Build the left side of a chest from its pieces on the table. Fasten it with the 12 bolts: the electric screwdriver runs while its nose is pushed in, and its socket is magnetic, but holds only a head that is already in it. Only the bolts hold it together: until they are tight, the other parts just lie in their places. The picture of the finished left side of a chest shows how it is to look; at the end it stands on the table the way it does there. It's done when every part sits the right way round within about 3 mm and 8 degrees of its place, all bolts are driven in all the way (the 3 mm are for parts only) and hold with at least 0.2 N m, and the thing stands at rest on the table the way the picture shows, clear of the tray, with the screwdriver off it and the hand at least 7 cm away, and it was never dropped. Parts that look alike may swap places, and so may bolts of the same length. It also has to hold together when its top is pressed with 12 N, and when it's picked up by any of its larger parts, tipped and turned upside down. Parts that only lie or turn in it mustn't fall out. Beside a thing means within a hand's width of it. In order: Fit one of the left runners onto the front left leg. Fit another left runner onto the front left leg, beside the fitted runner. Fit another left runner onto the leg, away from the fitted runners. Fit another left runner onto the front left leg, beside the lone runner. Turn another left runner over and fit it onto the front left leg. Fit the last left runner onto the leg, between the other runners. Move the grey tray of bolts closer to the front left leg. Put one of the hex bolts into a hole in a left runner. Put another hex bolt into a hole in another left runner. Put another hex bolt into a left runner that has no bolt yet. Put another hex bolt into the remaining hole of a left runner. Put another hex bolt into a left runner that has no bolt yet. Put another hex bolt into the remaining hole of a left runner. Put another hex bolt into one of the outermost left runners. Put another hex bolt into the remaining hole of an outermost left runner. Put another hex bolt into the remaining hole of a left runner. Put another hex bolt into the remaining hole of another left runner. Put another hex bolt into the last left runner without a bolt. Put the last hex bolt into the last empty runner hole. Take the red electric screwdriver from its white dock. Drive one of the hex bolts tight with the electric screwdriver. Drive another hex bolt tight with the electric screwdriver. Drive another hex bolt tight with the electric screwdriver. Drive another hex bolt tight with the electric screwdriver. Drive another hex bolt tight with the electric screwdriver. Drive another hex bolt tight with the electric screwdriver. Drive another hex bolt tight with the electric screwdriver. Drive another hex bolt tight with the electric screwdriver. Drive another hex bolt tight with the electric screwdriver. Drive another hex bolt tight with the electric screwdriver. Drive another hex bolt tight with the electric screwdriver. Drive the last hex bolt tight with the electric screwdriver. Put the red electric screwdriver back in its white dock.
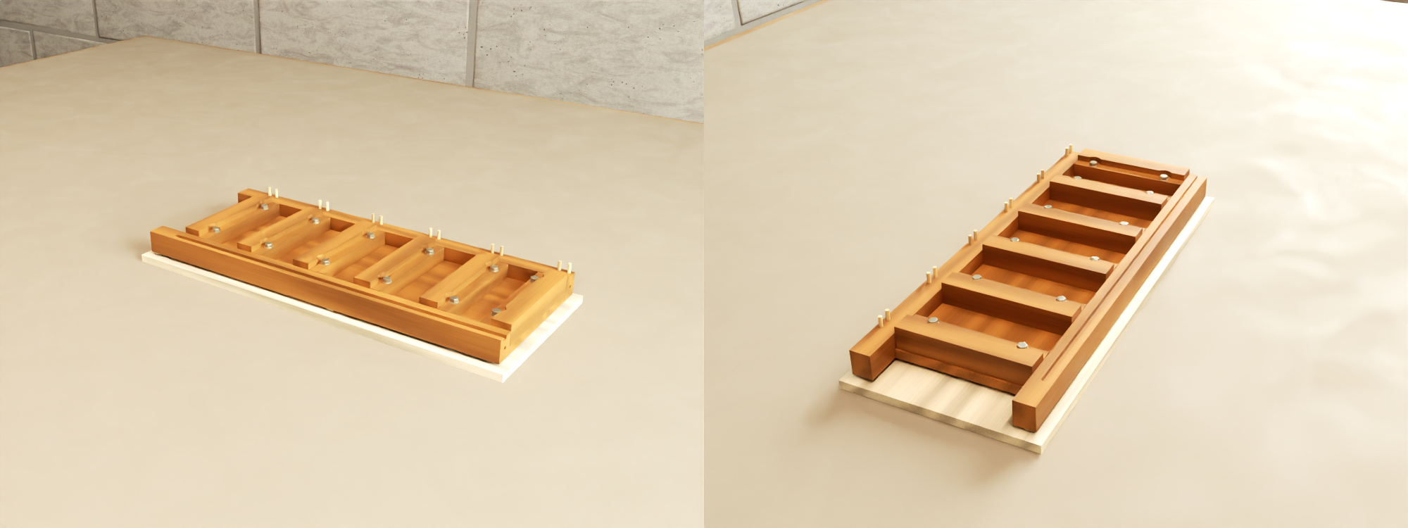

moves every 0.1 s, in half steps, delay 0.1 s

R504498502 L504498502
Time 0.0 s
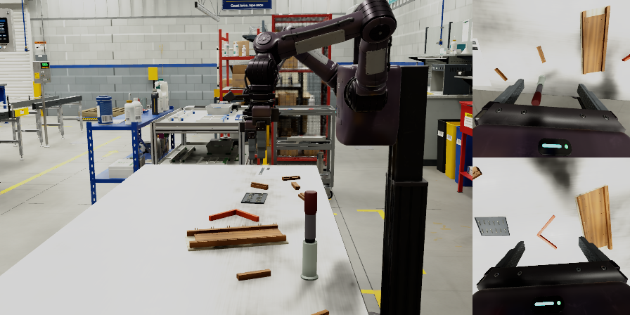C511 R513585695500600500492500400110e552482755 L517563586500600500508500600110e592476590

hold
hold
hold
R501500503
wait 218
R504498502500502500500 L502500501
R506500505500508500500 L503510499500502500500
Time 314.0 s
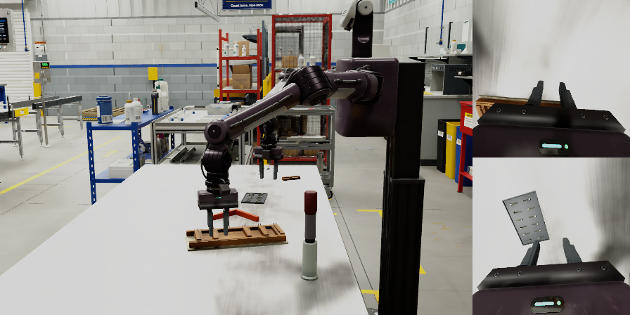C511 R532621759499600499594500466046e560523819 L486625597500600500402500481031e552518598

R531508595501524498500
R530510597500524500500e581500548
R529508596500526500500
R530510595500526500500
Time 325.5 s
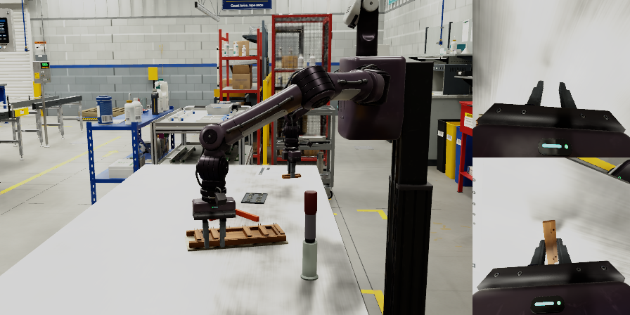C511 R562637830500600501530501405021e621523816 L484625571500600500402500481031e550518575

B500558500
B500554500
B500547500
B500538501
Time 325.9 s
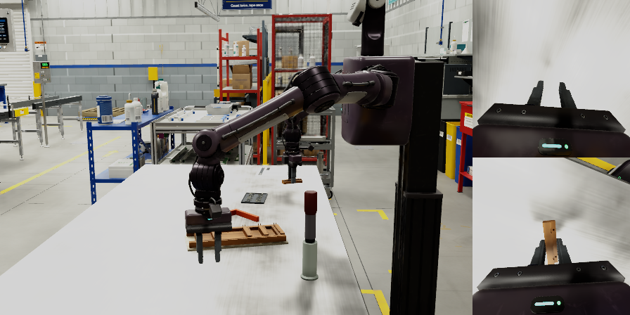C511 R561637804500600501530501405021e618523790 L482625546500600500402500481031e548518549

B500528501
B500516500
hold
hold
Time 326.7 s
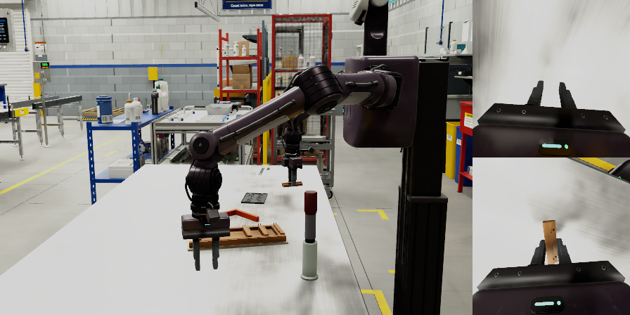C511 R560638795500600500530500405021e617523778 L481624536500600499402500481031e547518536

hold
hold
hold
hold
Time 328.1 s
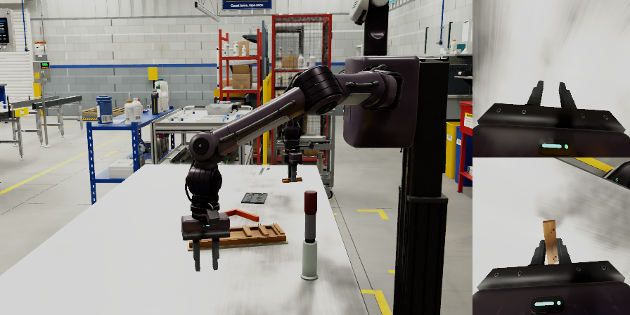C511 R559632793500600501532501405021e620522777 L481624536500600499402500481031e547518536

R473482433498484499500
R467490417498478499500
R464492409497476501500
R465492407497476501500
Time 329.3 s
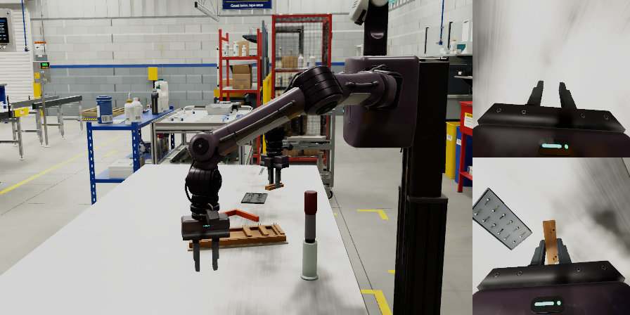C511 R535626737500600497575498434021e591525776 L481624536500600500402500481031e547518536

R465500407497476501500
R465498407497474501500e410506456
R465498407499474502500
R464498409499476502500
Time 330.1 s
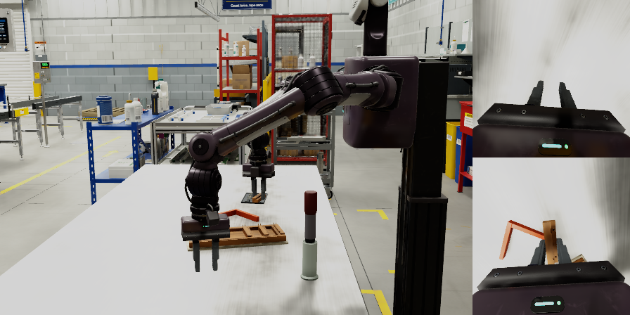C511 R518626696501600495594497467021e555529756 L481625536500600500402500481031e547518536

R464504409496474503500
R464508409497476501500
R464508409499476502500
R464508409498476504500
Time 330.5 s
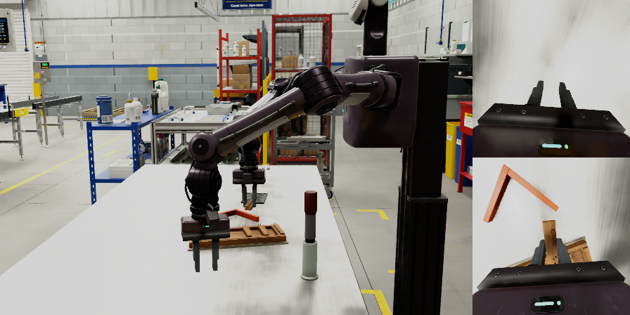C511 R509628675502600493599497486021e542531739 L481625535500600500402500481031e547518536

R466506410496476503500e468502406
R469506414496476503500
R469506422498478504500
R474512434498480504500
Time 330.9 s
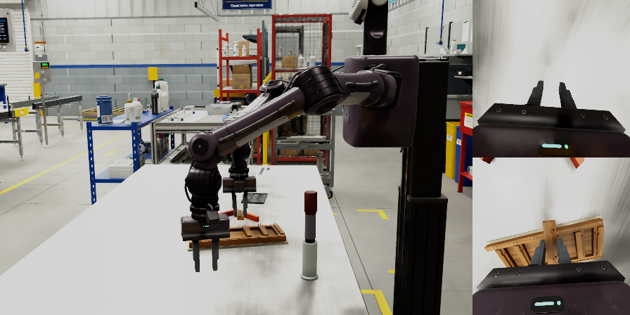C511 R501630654502600492600498505021e535532719 L481625535500600500402500481031e547517536

R479514447497486501500
R486514464497490501500
R494512479499494502500
R499510493
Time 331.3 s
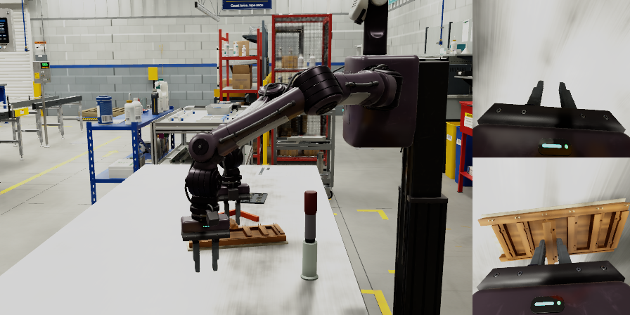C511 R495633642502600491599499517021e533534704 L481625535500600500402500481031e547517536

R501506498
R501502503
hold
hold
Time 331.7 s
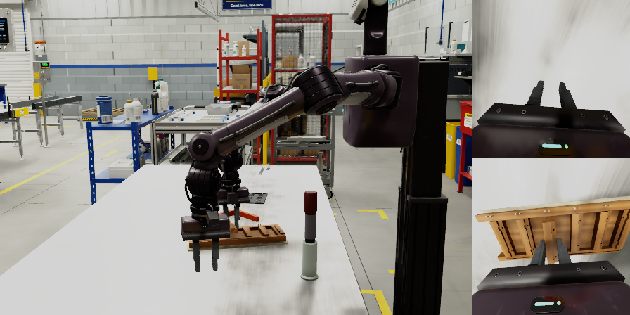C511 R495635641502600492598500518021e534535702 L481624535500600500402500481031e547517536

hold
R504498502
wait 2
R503500504
R505506504
R505508504
R503508504
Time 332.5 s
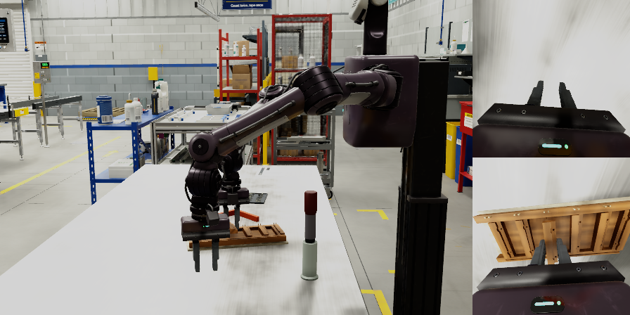C511 R495636641502600492598499518021e534536702 L481625535500600500402500481031e547517536

R503508504
R504506502
R501502503
R500500504
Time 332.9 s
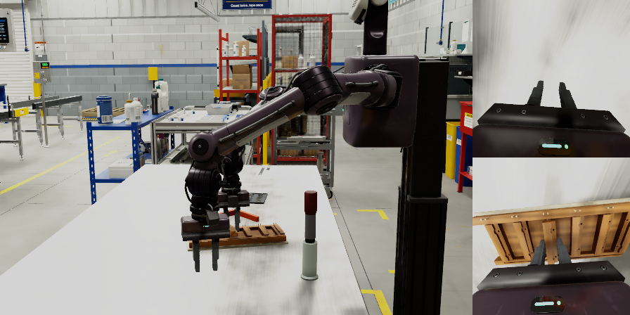C511 R495638641502600492598500518021e534537702 L481625535500600500402500481031e547517536

R502500505
R502500505504500502500
R503502504507500504500
R503504504510500503500
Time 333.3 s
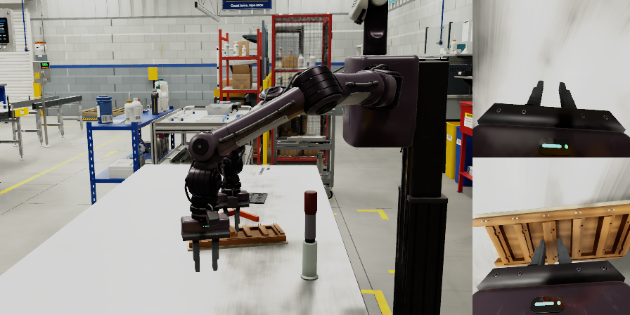C511 R495638642501600493598500518021e534537702 L481625536500600500402500481031e547517536

R503506504508500502500
R501506503506500501500
R502506501504500500500
R504506502
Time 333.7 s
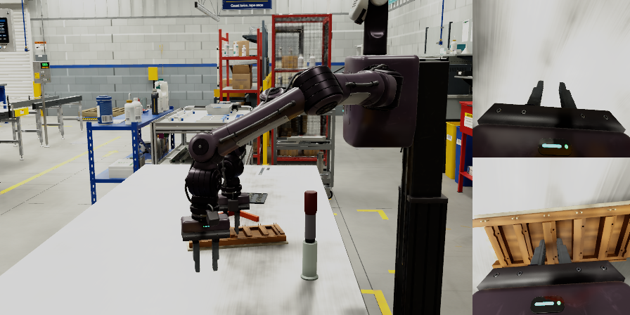C511 R495640642500600499598500518021e534537697 L481625535500600500402500481031e547517536

R504506500
R504506502
R504506502
hold
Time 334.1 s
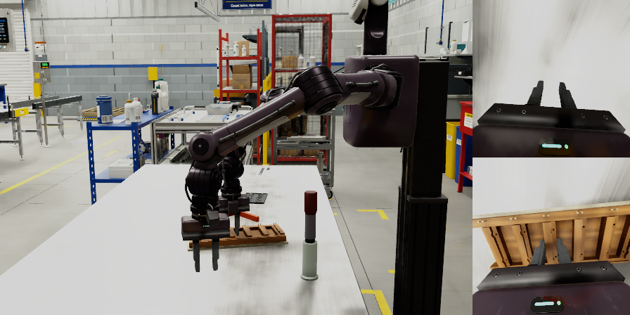C511 R495641642501600500598499518021e535538695 L481624536500600500402500481031e547517536

hold
hold
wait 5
R504502502499500502515
R502500501499500502510
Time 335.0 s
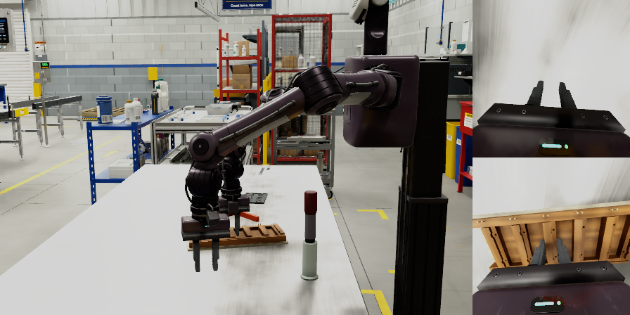C511 R495641642501600500598499518021e535538695 L481625535500600500402500481031e547517536

hold
hold
hold
hold
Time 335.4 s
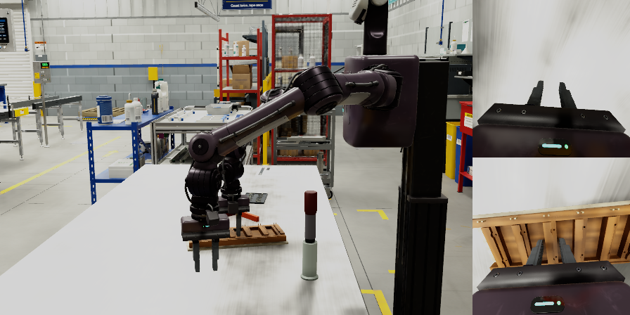C511 R495641642500600500598500518031e535538695 L481625535500600500402500481031e547517536

hold
hold
hold
hold
hold
R504498502
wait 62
R503496504 L504496502
R503488504e500488491 L504488502
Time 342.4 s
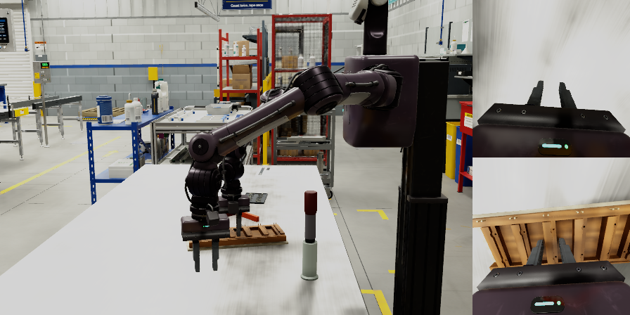C511 R495641642500600500598500518031e535538696 L481625535500600500402500481031e547517536

R504474502 L502474501
R504460502e501464489 L502460501e492468507
R504450502e502450487 L504448502e492452507
R502440501e504442487 L503438504e489444508
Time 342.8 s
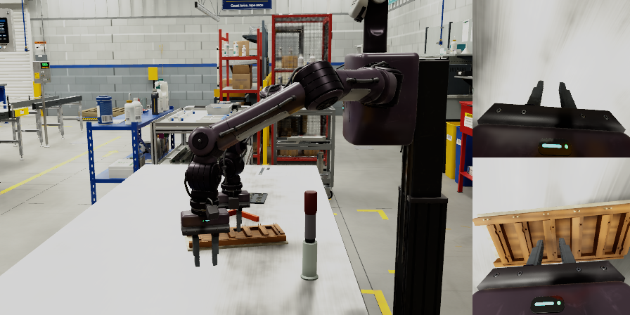C511 R495638642500600500598500518031e534533696 L481621535500600500402500481031e548513536

R503438504e506442487 L505438503e490442506
R503436504e506440487 L503436504e490440506
R504438502e509444486 L503436504e490444506
R504442502e511448487 L504442502e488448505
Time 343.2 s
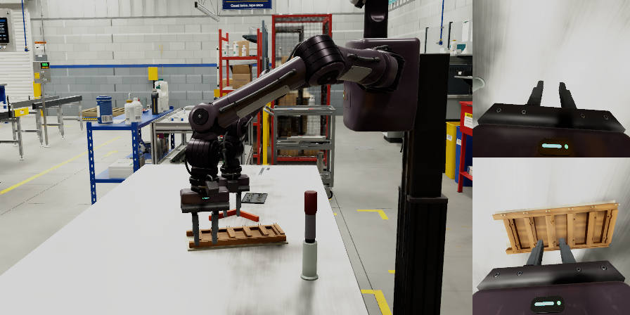C511 R495623642500600500598500518031e533519696 L481606535500600500402500481031e548499536

R503452504e511458486 L504452500e488458505
R503464504e511470486 L502462501e488468505
R504478502e511484486 L504478502
Re511496487 Le488496505
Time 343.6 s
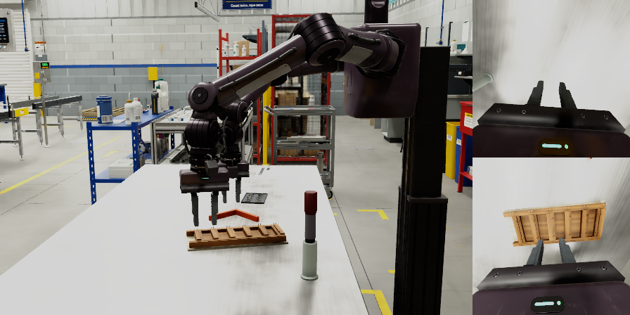C511 R495612642500600500598500518031e533509696 L481595535500600500402500481031e548489536

hold
hold
hold
hold
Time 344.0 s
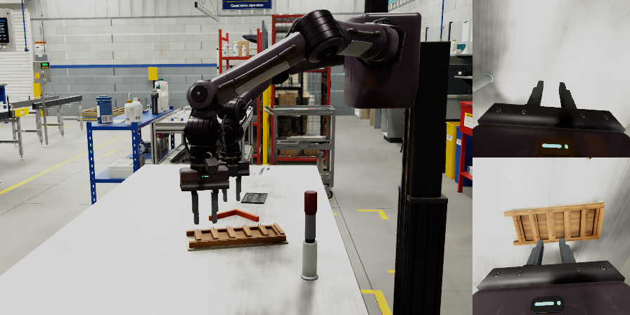C511 R495612642500600500598500518031e534508695 L481595535500600500402500481031e547488536

hold
hold
R503498508
R506498516
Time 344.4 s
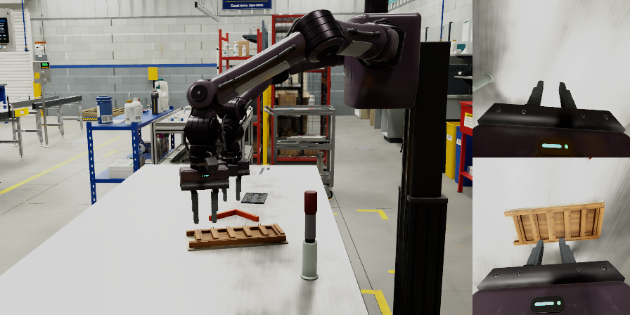C511 R495611642500600500598500518031e534508696 L481595536500600500402500481031e547488536

R507500530500502500500
R510500547500504500500
R512502566500506500500
R515504583500506500500
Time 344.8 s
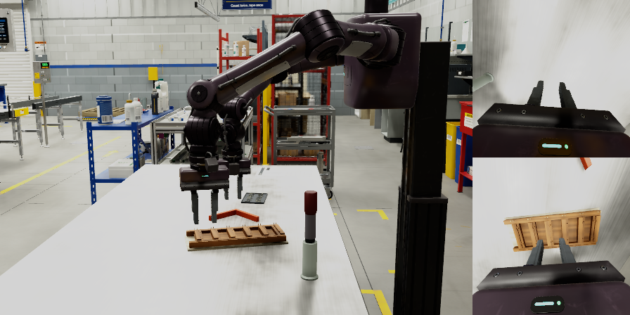C511 R496612650500600500599500516031e534507703 L481595535500600500402500481031e547488536

R518506596500506500540
R519506603500508500540
R519508603500508500540e518492578
R518510600500508500540
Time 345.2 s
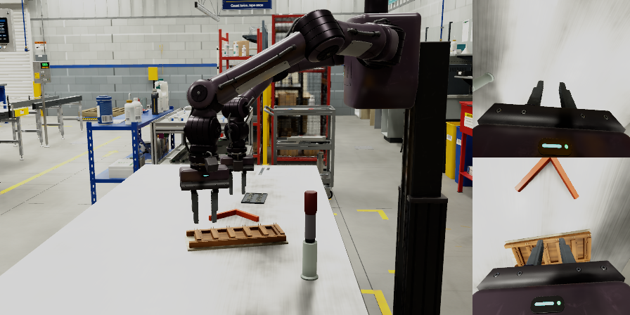C511 R499613668500600500599500511031e536507722 L481595536500600500402500481031e547488536

R516510599500508500540
R516510599500508500540
R519512598500506500540
R519514598500506500531e532492553
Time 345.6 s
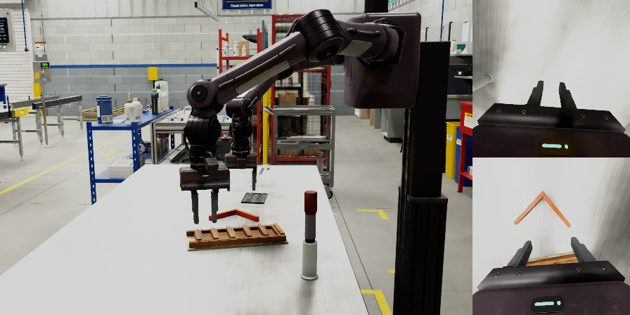C511 R503616690500600500600500505080e543505739 L481595536500600500402500481031e547487536

R518514600500508500500
R518514600500508500500
R522516602500508500500
R519512603500508500500 L502496501
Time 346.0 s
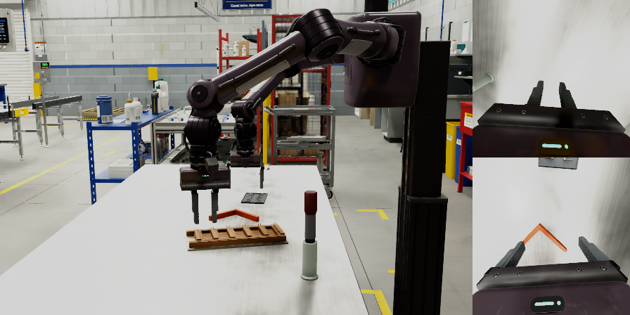C511 R507620715500600500600500499110e551504752 L481595536500600500402500481031e547487536

R520512601500508500500e534494535
R522518600500508500500
R522520600500508500500
R522522600500508500500
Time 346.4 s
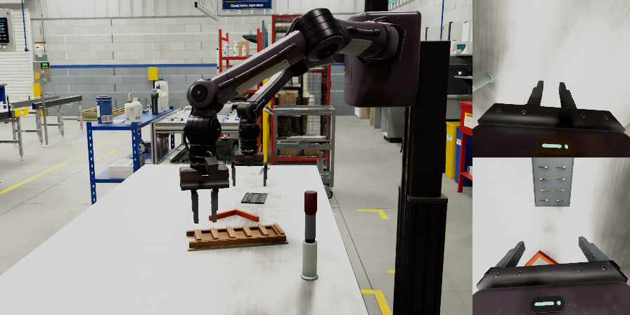C511 R512623737500600500600500493110e561503761 L481594536500600500402500481031e547487536

R519520598500508500500
R516520595502506501500
R514518585502506501500e507506504
R511514568500506500500
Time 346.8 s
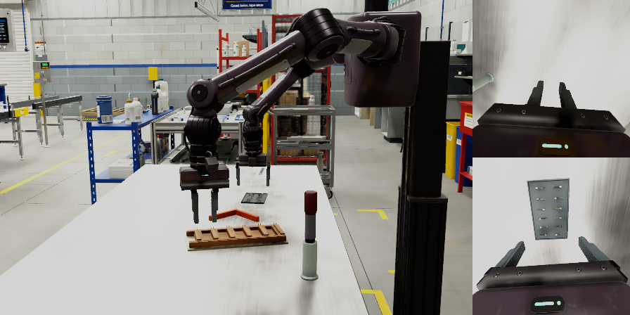C511 R515628756500600500599500488110e568504765 L481594536500600500402500481031e547487536

R507510550500504500500
R507508535
R506504521501502503500
hold
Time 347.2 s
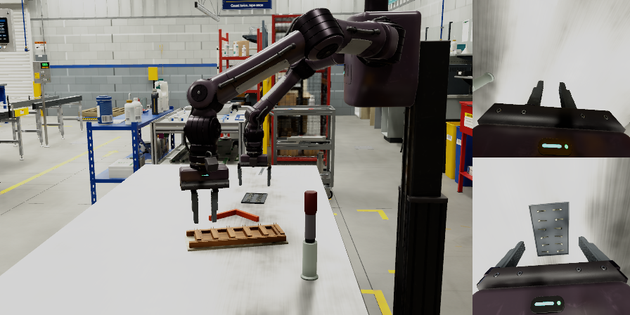C511 R517631769500600500599500485110e569505766 L481594536500600500402500481031e547487536

hold
hold
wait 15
R503500499
R503510499
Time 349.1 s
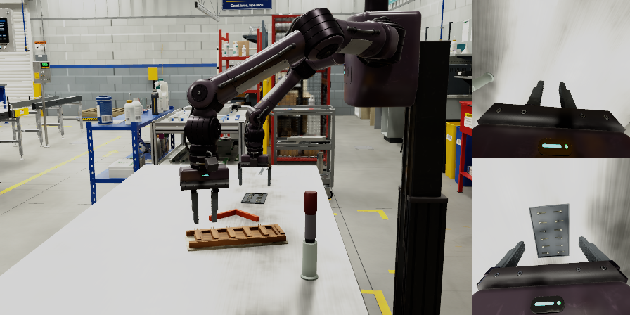C511 R517631769499600501599501484110e569505766 L481594536500600500402500481031e547487536

R501522498
R499534497498500499500
R498542499
R501544498
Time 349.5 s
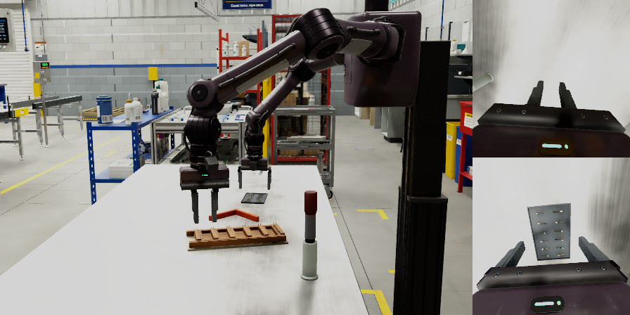C511 R517636769500600500599500484110e567509764 L481594536500600500402500481031e547487536

R501536498
R503524499
R504512500
R504504500
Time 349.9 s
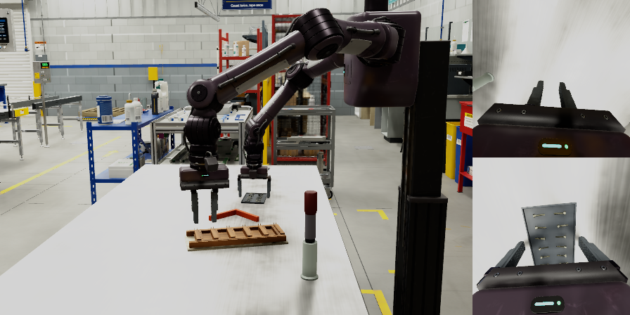C511 R517644769500600500599500484110e565515760 L481594536500600500402500481031e547487536

hold
hold
R503498499501500498460
R503498499501500498460
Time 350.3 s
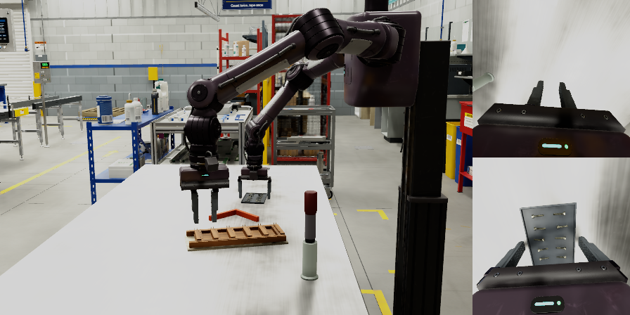C511 R517645769500600500599500484110e564516759 L481594536500600500402500481031e547487536

R502498501500500500460
hold
R503498499500500500460
R500498500502500501490
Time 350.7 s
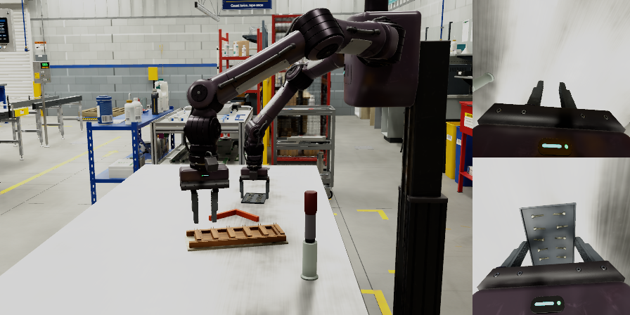C511 R517645769501600500599499484096e564516759 L481594536500600500402500481031e547487536

R500498500501500503490
R502498501499500502490
hold
hold
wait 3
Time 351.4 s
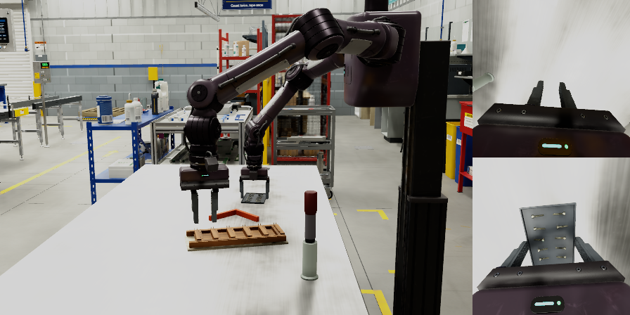C511 R517645769501600500599499484096e564516759 L481594536500600500402500481031e547487536

hold
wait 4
R501496498
R500492500
R501486498
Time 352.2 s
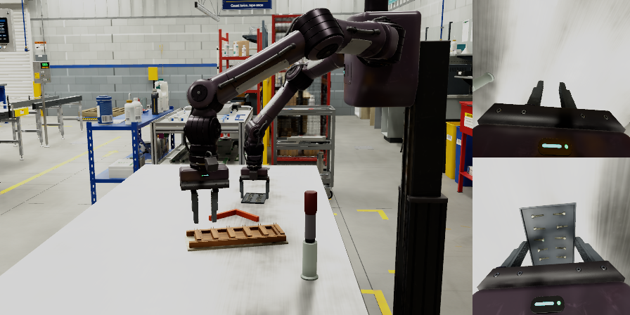C511 R517645769501600500599499484096e564516759 L481594536500600500402500481031e547487536

R501474498
R504464497502496501500
R506458492500490500500
R511460487500484500500
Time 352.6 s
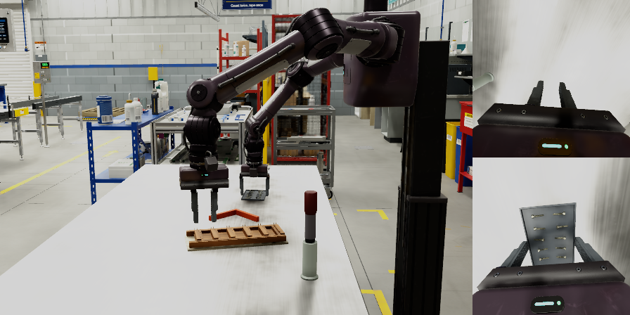C511 R517641769500600500599500486096e566513762 L481594536500600499402500481031e547487536

R514468480500478500500
R517478475500470500500
R519486469500462500500
R521490466500458500500e512502508
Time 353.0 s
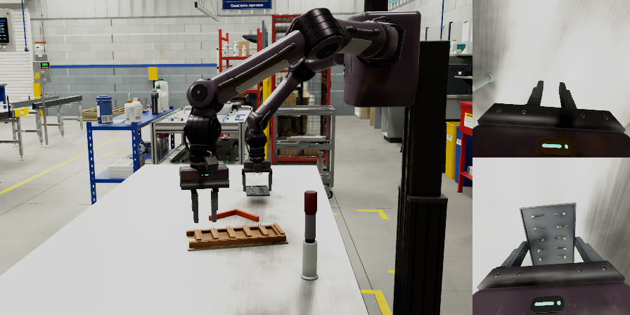C511 R520636765500600500600500503096e568508765 L481594536500600500402500481031e547487536

R524488465497458501500
R526488466497456501500
R522488464500456500500e505502503
R523490462500458500500
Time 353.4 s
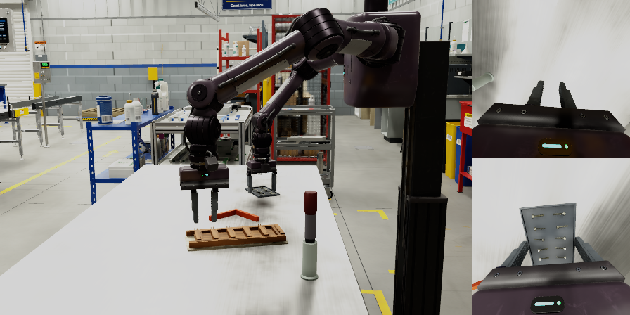C511 R525635757500600500592500540096e572506767 L481594536500600500402500481031e547487536

R523492462500458500500
R522494464500456500500
R522494464499456502500e502506501
R524494465500458500500
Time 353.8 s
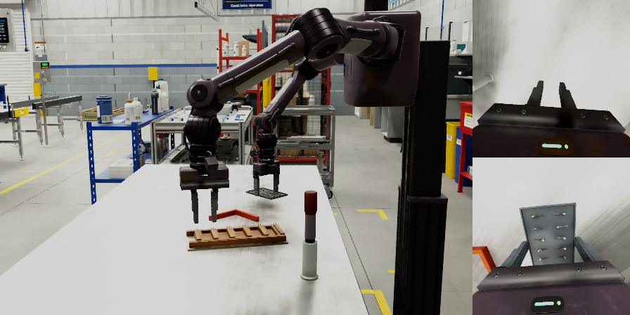C511 R529635749500600500576500565096e573506768 L481594536500600500402500481031e547487536

R526494464500458500500
R523494462499456502500
R525496463498456499500e497508496
R522494464498456499500
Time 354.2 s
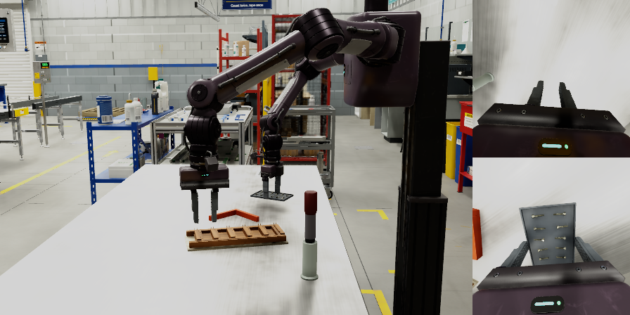C511 R535635741500600500545500589096e574507768 L481594536500600500402500481031e547487536

R522494464500456500500
R522496464500458500500
R525498463500458500500
R526498466500456500500e494512495
